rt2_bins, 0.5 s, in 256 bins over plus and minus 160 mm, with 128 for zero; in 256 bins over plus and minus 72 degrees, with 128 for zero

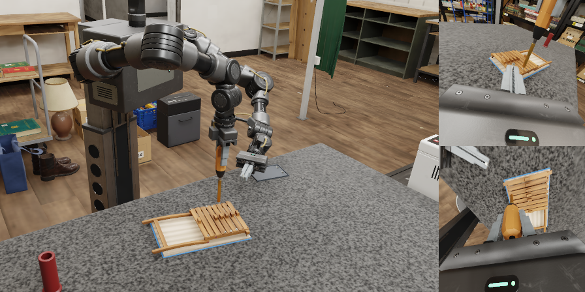R 504 -143 212, -1 -3 -100, 78 -62 0, 31. L 538 -29 102, 17 -97 -16, -99 -17 0, 2. Base. Camera 1051 -1158 829, -43 79 -44, 86 50 5

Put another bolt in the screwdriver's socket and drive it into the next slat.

0 124 129 125 128 128 128 255 128 128 128 128 128 128 248 128 128 128
